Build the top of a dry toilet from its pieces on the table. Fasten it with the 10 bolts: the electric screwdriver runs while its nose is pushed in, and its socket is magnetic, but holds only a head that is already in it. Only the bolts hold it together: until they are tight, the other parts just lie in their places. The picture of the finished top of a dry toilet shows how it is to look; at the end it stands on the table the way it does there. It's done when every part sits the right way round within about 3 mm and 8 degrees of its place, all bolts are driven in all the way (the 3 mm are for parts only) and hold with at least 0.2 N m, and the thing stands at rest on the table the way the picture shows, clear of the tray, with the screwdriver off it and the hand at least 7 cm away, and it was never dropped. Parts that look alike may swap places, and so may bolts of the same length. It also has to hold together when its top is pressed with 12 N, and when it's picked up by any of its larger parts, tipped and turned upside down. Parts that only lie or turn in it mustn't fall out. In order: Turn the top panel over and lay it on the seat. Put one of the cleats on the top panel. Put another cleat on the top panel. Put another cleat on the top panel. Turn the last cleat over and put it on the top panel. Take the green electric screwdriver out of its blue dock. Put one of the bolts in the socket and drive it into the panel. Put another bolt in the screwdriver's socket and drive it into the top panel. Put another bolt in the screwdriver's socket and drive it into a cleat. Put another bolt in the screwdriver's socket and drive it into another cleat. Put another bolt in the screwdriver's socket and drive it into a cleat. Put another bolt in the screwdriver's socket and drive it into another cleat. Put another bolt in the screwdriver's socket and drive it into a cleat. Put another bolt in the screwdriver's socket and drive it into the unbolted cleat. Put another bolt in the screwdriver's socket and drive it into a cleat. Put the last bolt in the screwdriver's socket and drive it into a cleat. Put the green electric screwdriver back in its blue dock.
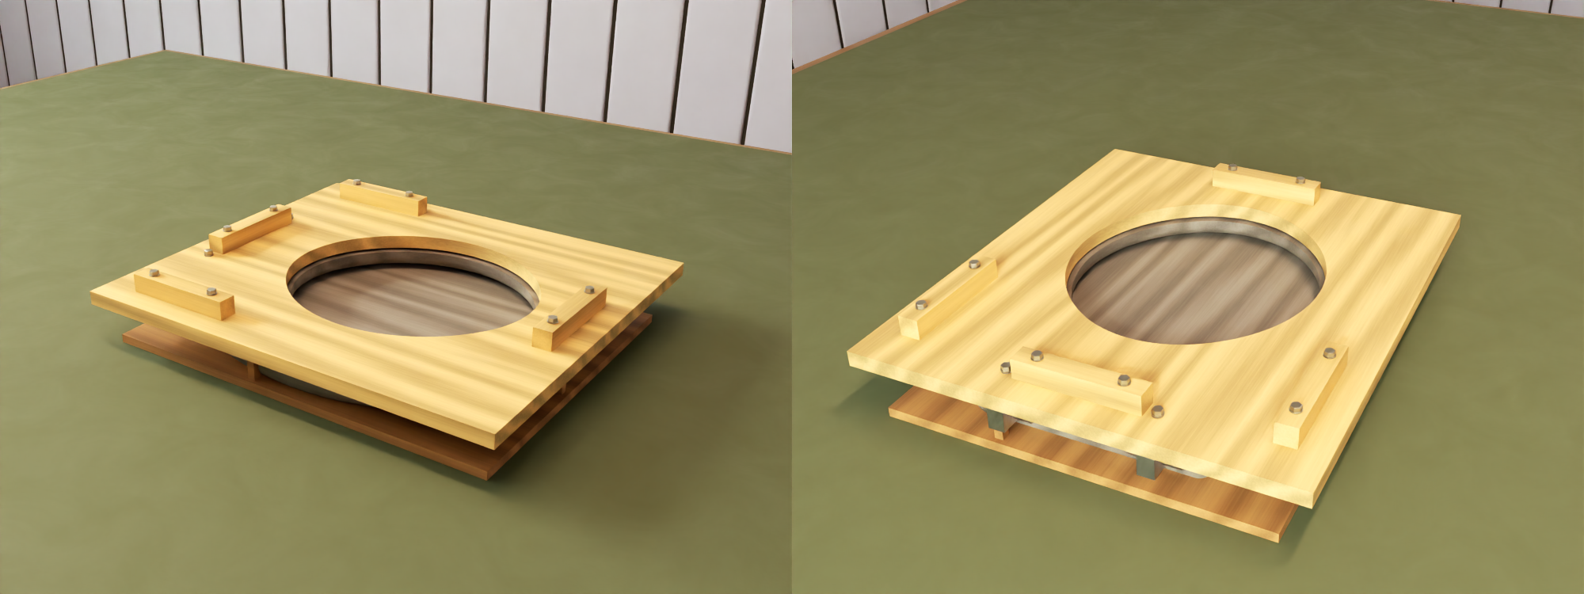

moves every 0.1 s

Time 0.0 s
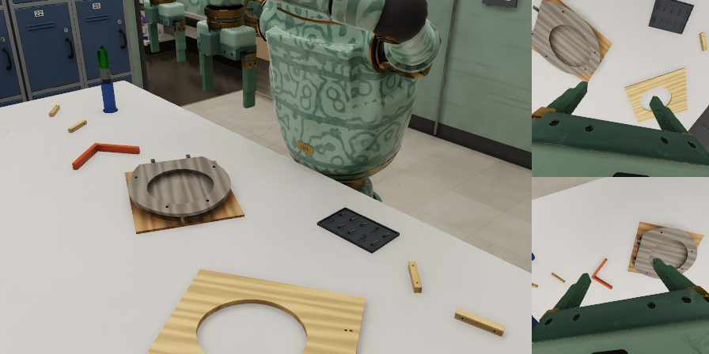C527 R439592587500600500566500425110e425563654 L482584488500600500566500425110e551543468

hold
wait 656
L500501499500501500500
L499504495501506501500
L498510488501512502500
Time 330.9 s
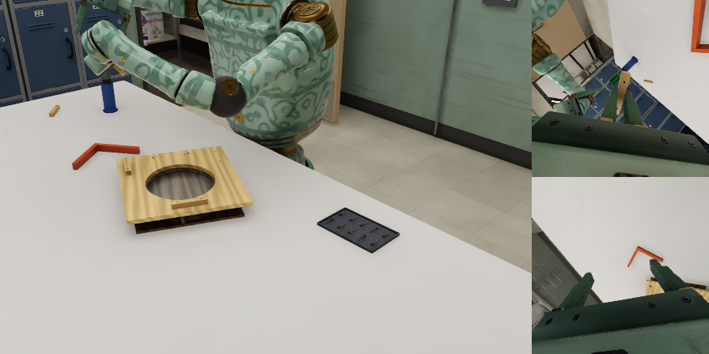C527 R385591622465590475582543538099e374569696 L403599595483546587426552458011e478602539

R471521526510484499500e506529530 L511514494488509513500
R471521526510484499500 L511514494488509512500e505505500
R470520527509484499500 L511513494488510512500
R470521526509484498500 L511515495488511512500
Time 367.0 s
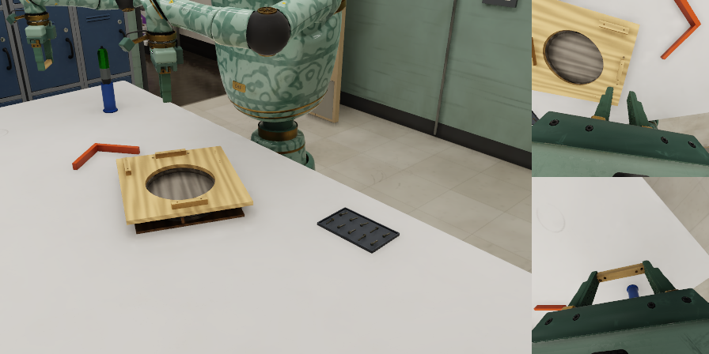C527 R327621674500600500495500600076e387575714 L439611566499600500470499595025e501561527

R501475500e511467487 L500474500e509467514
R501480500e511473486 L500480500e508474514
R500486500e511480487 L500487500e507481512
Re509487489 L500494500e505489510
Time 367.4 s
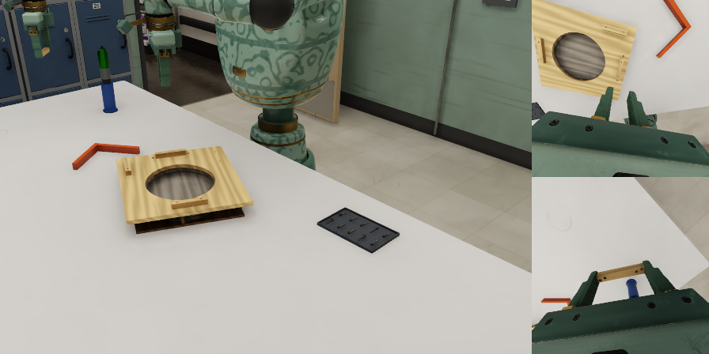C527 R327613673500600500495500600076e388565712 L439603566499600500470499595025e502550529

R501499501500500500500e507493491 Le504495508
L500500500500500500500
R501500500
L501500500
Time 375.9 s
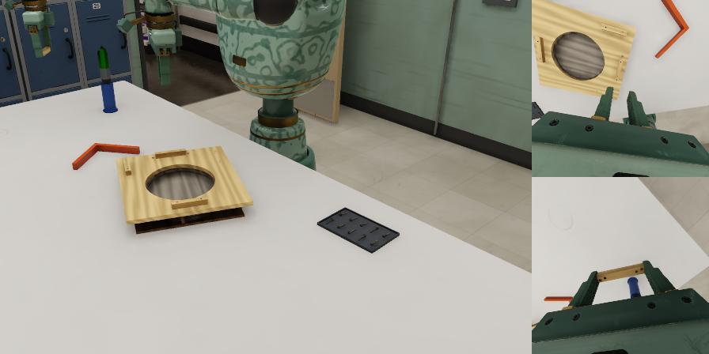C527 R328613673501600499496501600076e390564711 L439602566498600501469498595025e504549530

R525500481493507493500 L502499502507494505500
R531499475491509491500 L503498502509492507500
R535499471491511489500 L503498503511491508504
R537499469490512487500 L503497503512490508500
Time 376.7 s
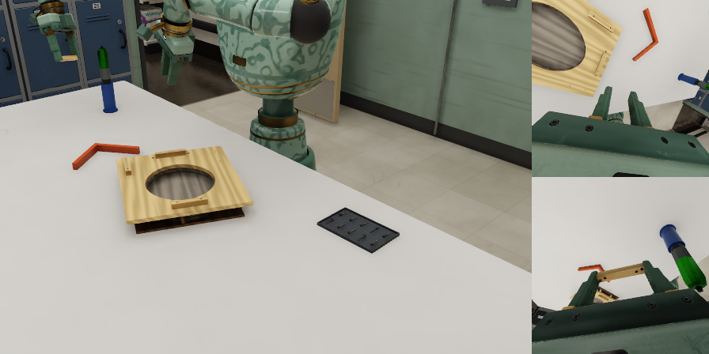C527 R356612650525592471529521593076e393567716 L442601568475592529450462578029e522558526

R537496470492510485500 L504495502514491506503
R536494470492510485500 L504494502514491506500
R536494471493510485500 L504494501514492506495
R536494471493509485500 L504493501515492505500
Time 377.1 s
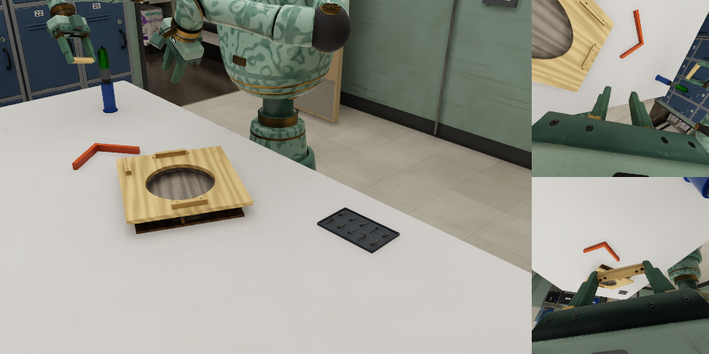C527 R369610639536583459545523586076e395570717 L443599569465584541445446564032e532562525

R536494471493509484500 L505493502515492505500
R536493472493509484500 L505492501515492505505
R535492473494508484500 L505492501515493504500
R535492473494507483500 L505491501516493504500
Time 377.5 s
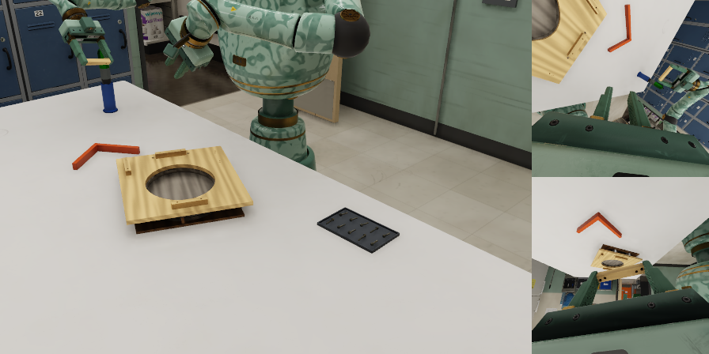C527 R385607626548568445562519577076e397575716 L445595569453570554443429542027e542565526

R534492473494507483500 L505491501516494504500
R534491473495507483500 L506491500516494503500
R534490474495507483500 L506491500516494503500
R533490474495506482500 L506490500517495503500
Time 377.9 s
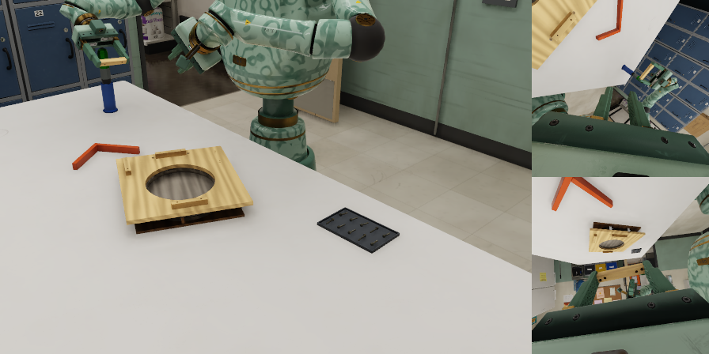C527 R399604614557550435572507569076e400581714 L447592569445554564443420519027e549567528

R532491475495505482500 L507490499517495503500
R532490475496504482500 L507490499517496503500
R532490476496504482500 L506491499516496503500
R531490477496504482500 L502493502514497502500
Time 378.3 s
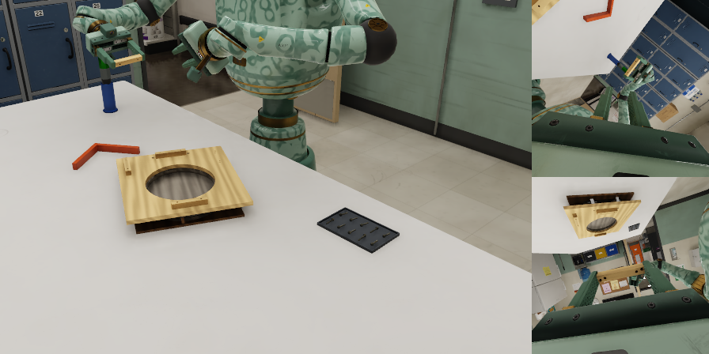C527 R410600605562533429576494565076e405589709 L450588569439538570445416498027e556570530

R530490477496503482500 L498496506511498501500
R530490477496502482500 L494498510507499501500
R529490477496502482500 L492501512504499501500
R529490478497501482500 L492502511
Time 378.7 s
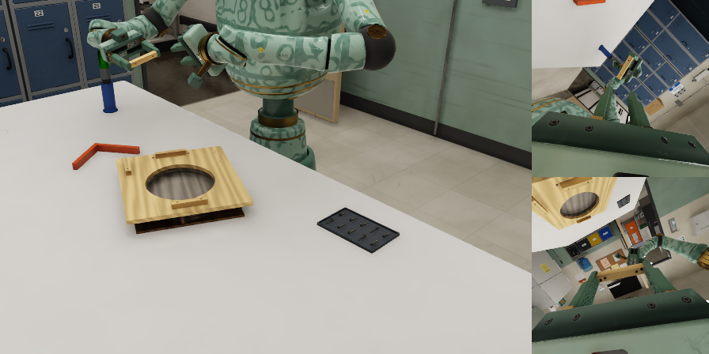C527 R424596593566510425574476562076e411597702 L448587572437526573447417484027e555574532

R529489478497501482500 L494502508
R529489478496500481500 L497501504
R528490479496499481500
R526490481497499483500
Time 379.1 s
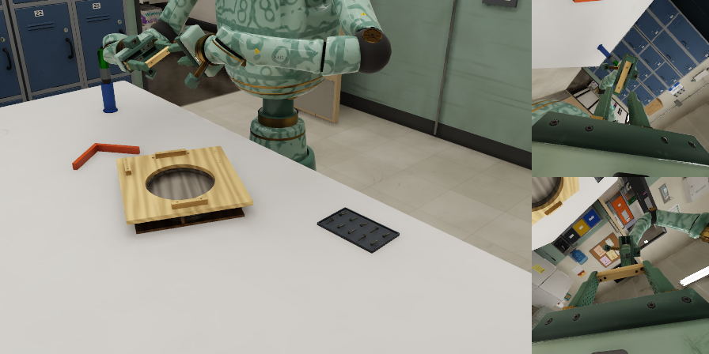C527 R436591584566488426565460564076e420604694 L446588574436526573447416484027e554575532

R523491484498499486500
R516494489498499489500
R510496494498500493500
R505498497
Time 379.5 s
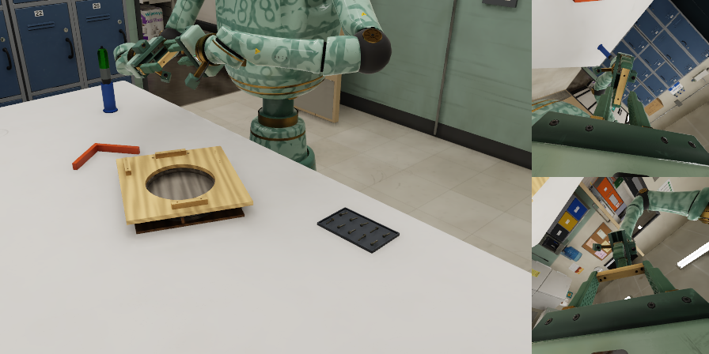C527 R443589579563475427557452566076e427608688 L446588574436526573447416484027e554575532

R503498499500500499500
R501499500
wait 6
R500500501
hold
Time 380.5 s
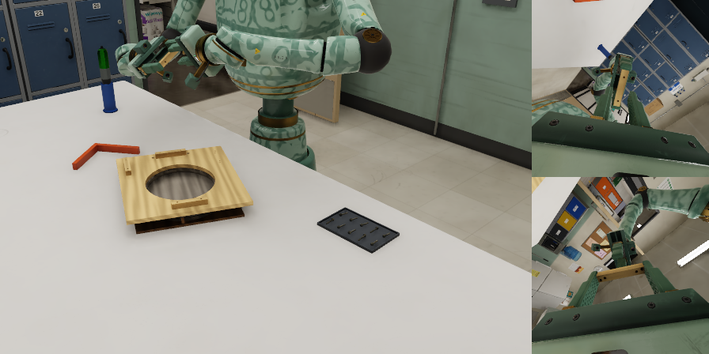C527 R443588579563474427557451566076e427608688 L446588574436526573447416484027e554575532

hold
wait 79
L499500502
L497500504
L495501507501501500500
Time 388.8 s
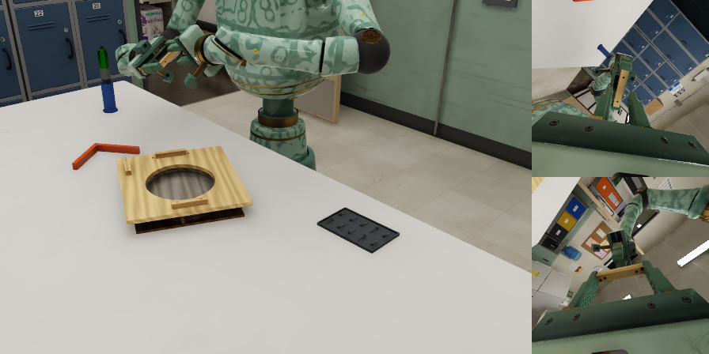C527 R443588579563474427557451566076e427608688 L446588575436526573448416484027e553575532

L493502509
L492502509
L493502509
L495502506e495500500
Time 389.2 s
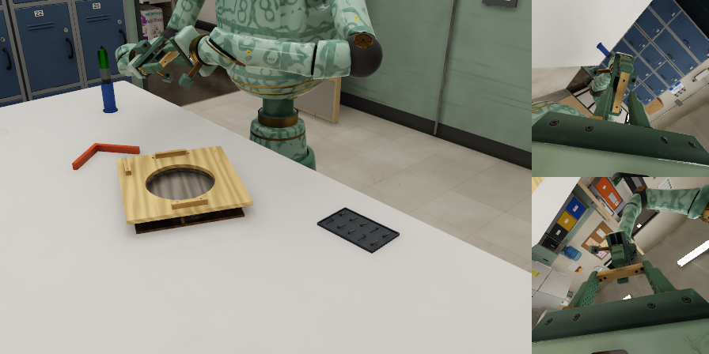C527 R443588579563474427557451566076e427608688 L442589579437525574447417484027e549577533

L497501504
hold
hold
L500500500500500500472
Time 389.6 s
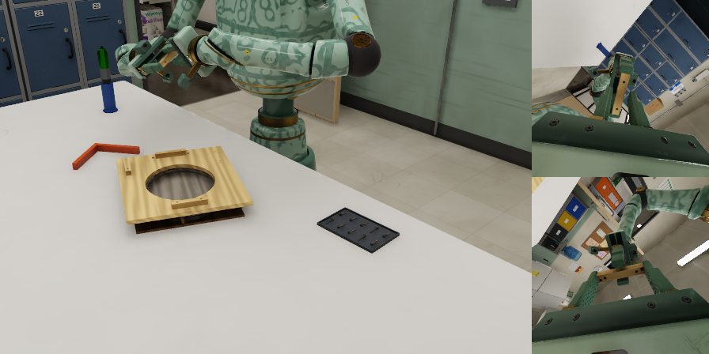C527 R443588579563474427557451566076e427608688 L442589580437525574447417484025e548577533

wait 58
R500499500500500500520
hold
hold
hold
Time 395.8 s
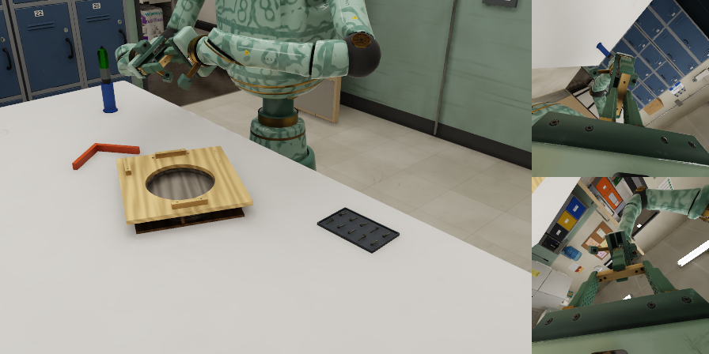C527 R443588578563474427557451566076e427608688 L442589580437525574447417484011e548577533

hold
hold
hold
R499501503 L502498498
R496502506 L505498496
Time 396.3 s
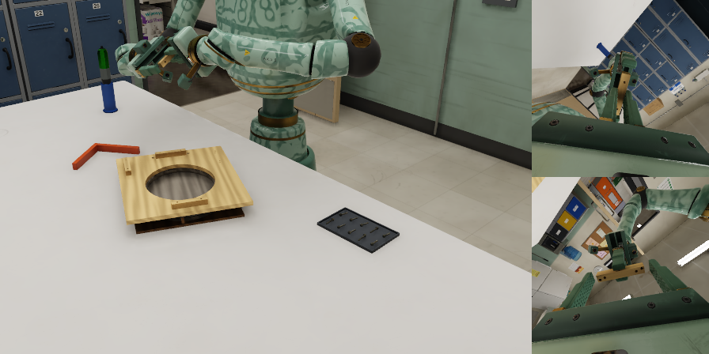C527 R443588579563474427557451566096e427608688 L442589579437525574447417484011e549577533

R490504512 L508500493500499498500
R484506517 L511504491498499496500
R480508521502501501500 L511511491496499492500
R479508522505502503500 L510518494495499488500
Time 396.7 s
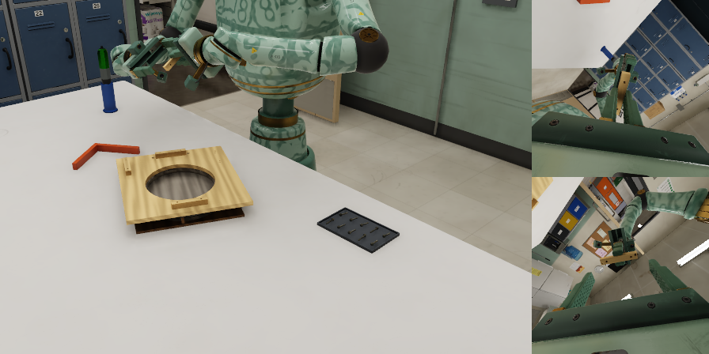C527 R438590584563475427557451566096e426607694 L445590576437529572444418484011e552574532

R479508520508503505500 L509523497494498485500
R479508517511505506500 L509526499492497484500
R480508515514506507500 L509527499491496484500
R480508515515507507500 L509526498491496484500
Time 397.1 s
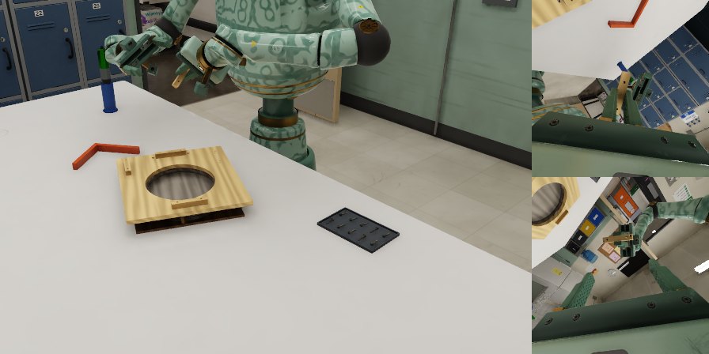C527 R429594593559492420566447553096e419602705 L450602575444551565427432490011e552570529

R479509515515507508500 L509525498492495484500
R479509515515507508500 L509525497492495484500e492490494
R478508516515507508500 L510525497491495484500
R477508517515507508500 L510524496491495484500
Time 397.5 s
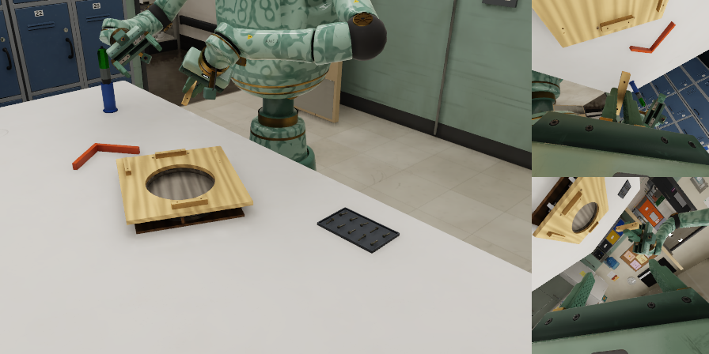C527 R420598599550517415576445534096e411592715 L453612573453570554414449491011e549566527

R477507518515508508500 L511523495490494485500
R477507519515508508500 L512523494490493485500
R476506520515508508500 L512522494490493485500
R476507520515508508500 L512521495490493485500
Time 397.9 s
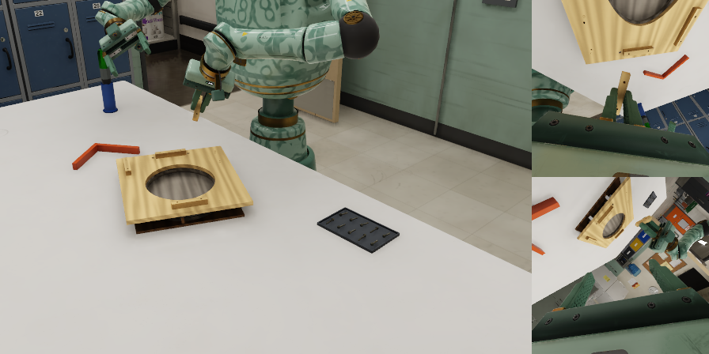C527 R410601607537540416585449513096e404580724 L458622571466585540406468489011e545565527

R475506521515508508500 L512521495490493486500
R476506522515508508500 L512520494490493487500
R475505523515508508500 L512519494489493487500
R475505524515508508500 L513519493488493487500
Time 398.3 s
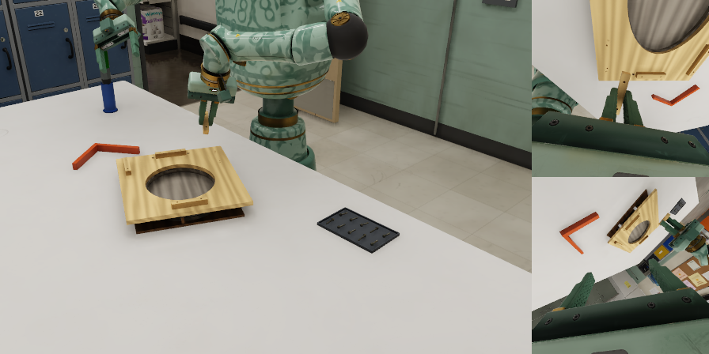C527 R400604616522561424590458492096e400569729 L463631569480595524403484483011e539566527

R474504524515509508500 L513518493488492487500
R474504525515509508500 L513517494489492487500
R474503526515509508500 L511518494490493490500
R474502526514509508500 L509519495491494492500
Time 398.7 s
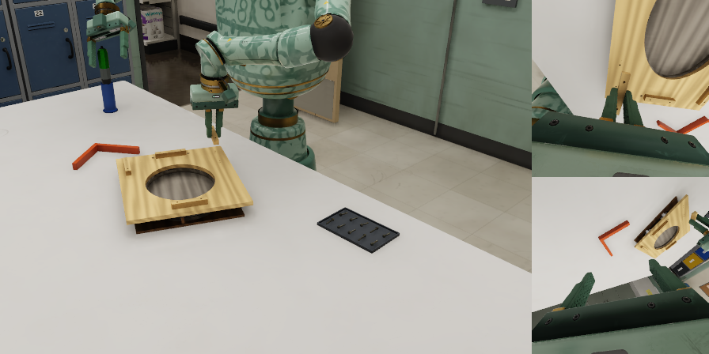C527 R389606626505577437592472473096e399561732 L468638566495600507404497474011e532567528

R475502527514509509500 L506520497494496494500
R475501528514509509500 L503520499
R476499526513508508500 L502517500499500499500
R479498523512507507500 L501511501499500500500
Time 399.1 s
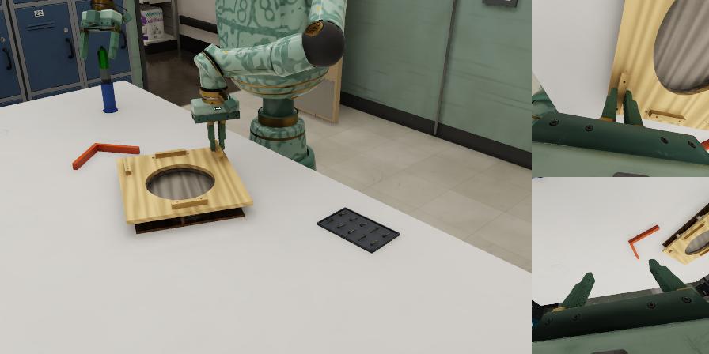C527 R380607636490587451590487459096e398556734 L470646565501600501405501470011e529571530

R484499517509506506500 L500506500
R489500512506504504500
R495500507504502502500
hold
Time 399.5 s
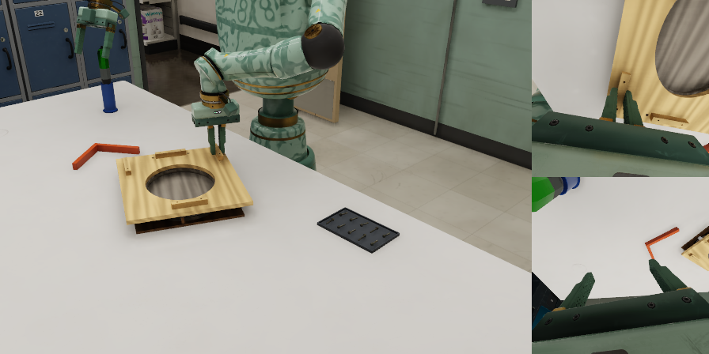C527 R374606643481591463587499451096e398554734 L470648565500600500405501470011e529572530

hold
hold
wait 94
L500503500
L500505500499500500500
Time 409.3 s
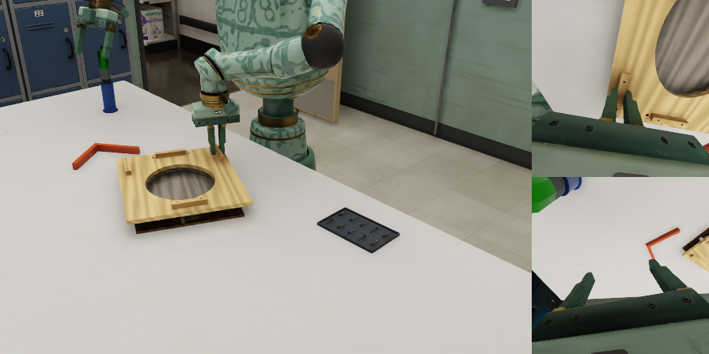C527 R374606643480591464587500451096e398554734 L470648565500600500405501470011e529572530

L500505500
L500503500
R500499500
hold
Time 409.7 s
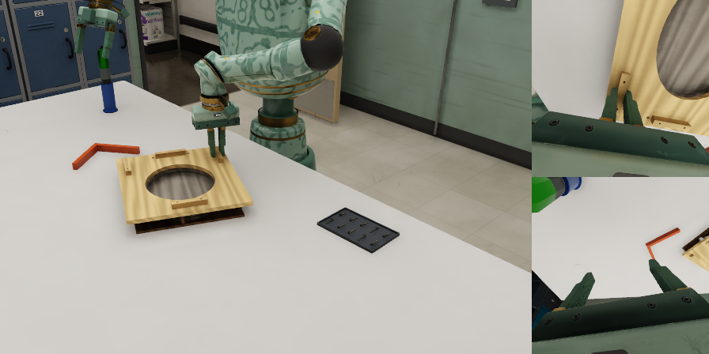C527 R374606643480591464587500451096e398554734 L470650565500600500405500470011e529573531

hold
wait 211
L501500500500500500515
L501500500500500500514
hold
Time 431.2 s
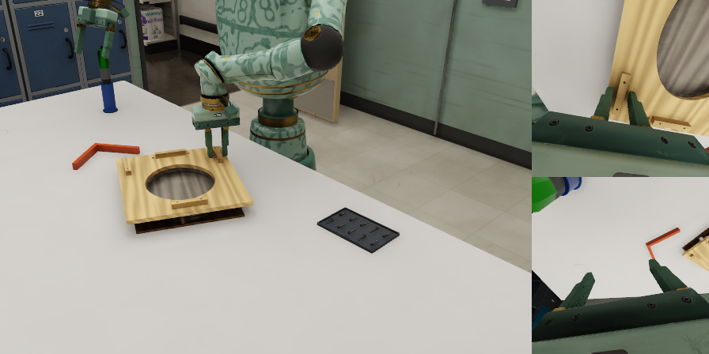C527 R374606643480591464587500451096e398554734 L470650565500600500405500470026e529573531

L500500500
R500500501500500500503
R500498504501500499500 L500496501
R500496509503501498477 L500492501
